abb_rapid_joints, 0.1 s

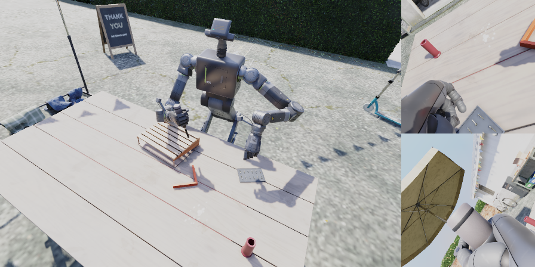R joints 33 8 -19 90 117 -51 20, 479 31 325, -43 83 35, 90 40 16, 0, tips 35 62 104, 19 35 73, 5 36 74, -9 31 71, -21 30 70. L joints 35 66 -27 114 57 -78 43, 458 354 138, -11 -10 -99, -98 -14 12, 25, tips 16 -18 107, 17 -72 108, 6 -43 74, -10 -40 66, -21 -39 60. Torso joints 272. Base. Camera 1292 431 948, -70 -29 -65, -42 90 5
T_ROB_R: MoveAbsJ [32.6,8.4,-19.1,90.4,117.2,-51.2,20.4], vmax, fine, tool0;
T_ROB_R: g_MoveTo 0.0;
T_ROB_R: Set_thumb [34.7,62.0,103.8];
T_ROB_R: Set_index [19.5,34.7,72.8];
T_ROB_R: Set_middle [5.4,35.5,73.7];
T_ROB_R: Set_ring [-9.0,30.8,71.4];
T_ROB_R: Set_little [-20.7,29.8,70.3];
T_ROB_L: MoveAbsJ [34.5,66.0,-27.1,113.5,56.6,-78.0,43.3], vmax, fine, tool0;
T_ROB_L: g_MoveTo 24.9;
T_ROB_L: Set_thumb [16.2,-17.8,107.1];
T_ROB_L: Set_index [16.7,-72.1,107.5];
T_ROB_L: Set_middle [6.3,-43.4,73.8];
T_ROB_L: Set_ring [-10.1,-39.9,65.9];
T_ROB_L: Set_little [-21.4,-39.3,59.6];
Set_torso [271.6];
Set_base [0.0,0.0,0.0];

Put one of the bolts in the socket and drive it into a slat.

T_ROB_R: MoveAbsJ [34.5,3.8,-23.6,84.9,122.9,-47.3,15.2], vmax, fine, tool0;
T_ROB_R: Set_thumb [32.8,74.5,95.7];
T_ROB_R: Set_index [20.5,44.8,52.8];
T_ROB_R: Set_middle [4.5,40.8,51.0];
T_ROB_R: Set_ring [-9.2,41.1,46.7];
T_ROB_R: Set_little [-22.2,38.4,45.4];
T_ROB_L: MoveAbsJ [29.2,71.8,-25.0,115.3,50.8,-76.4,52.6], vmax, fine, tool0;
T_ROB_L: g_MoveTo 11.5;
T_ROB_L: Set_thumb [17.3,-28.0,106.7];
T_ROB_L: Set_index [17.7,-63.6,107.6];
T_ROB_L: Set_middle [6.3,-43.4,73.5];
T_ROB_L: Set_ring [-10.1,-39.9,66.0];
T_ROB_L: Set_little [-21.3,-39.3,59.7];
Set_base [-0.1,0.0,0.0];
